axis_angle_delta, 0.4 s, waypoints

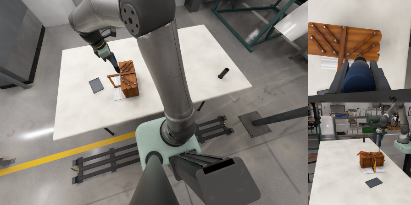R 495 229 348, 3 -23 -97, -99 -14 1, 34. Base. Camera -10 134 802, 39 -11 -91, -28 -96 0

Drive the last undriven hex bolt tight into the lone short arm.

position: -2.5 -2.0 0.6; rotation: 0.00 0.00 1.00 9.2; gripper: 2.4
base: 0.0 0.0 0.0
